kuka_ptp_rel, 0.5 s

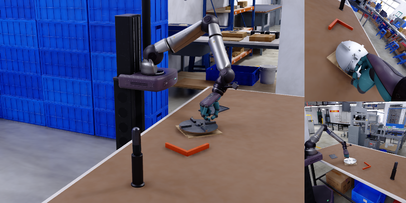R joints -20 61 -48 96 7 47 111, 476 -221 29, 8 -7 -99, -60 -80 1, 0, tips 17 37 106, 18 57 108, 6 43 74, -10 40 66, -21 39 59. Torso joints 631. Base. Camera 1054 -1987 682, -43 86 -29, 89 45 -1

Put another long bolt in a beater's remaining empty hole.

PTP_REL {A1 0.45, A2 0.46, A3 0.79, A4 1.42, A5 -0.91, A6 -4.37, A7 -2.47}
